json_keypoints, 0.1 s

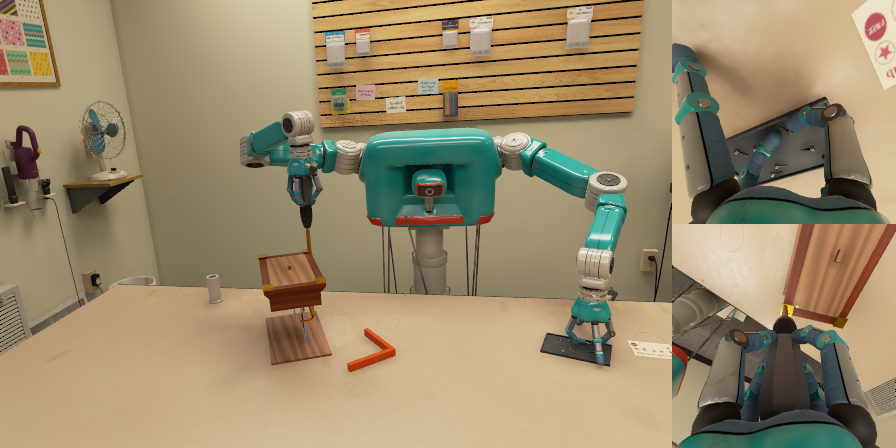R 386 -344 354, -2 0 -100, -17 -98 0, 25, tips 0 -19 122, 20 0 122, 0 19 123, -18 0 122. L 519 379 2, 0 1 -100, 5 100 1, 12, tips 0 13 111, 96 0 109, 0 -12 111, -96 0 109. Base. Camera 1654 -11 643, -95 -19 -27, -17 98 -7
{"right": {"points": [388.4, -343.9, 473.7, 389.6, -321.6, 353.7, 381.8, -365.8, 353.8], "thumb": [0.0, -19.4, 122.4], "index": [19.7, 0.0, 122.3], "middle": [0.0, 18.9, 123.2], "ring": [-18.0, 0.0, 122.4]}, "left": {"points": [518.1, 377.9, 122.0, 519.5, 394.4, 2.1, 517.8, 362.9, 1.9], "thumb": [0.0, 12.6, 110.9], "index": [95.6, 0.0, 109.1], "middle": [0.0, -12.3, 110.8], "ring": [-95.7, 0.0, 109.1]}, "base": [0.0, 0.0, 0.000]}

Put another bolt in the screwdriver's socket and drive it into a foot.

{"right": {"points": [388.9, -344.2, 469.9, 388.3, -329.4, 349.9, 383.0, -359.0, 350.1], "thumb": [1.0, 4.6, 108.4], "index": [-14.3, -3.0, 99.3], "middle": [6.0, -15.1, 99.2], "ring": [11.0, -3.0, 102.4]}, "left": {"points": [517.8, 378.2, 120.7, 519.0, 395.2, 0.9, 517.3, 363.2, 0.6], "thumb": [0.0, 12.4, 111.6], "index": [95.8, 0.0, 109.4], "middle": [0.0, -12.6, 111.1], "ring": [-96.0, 0.0, 109.2]}}
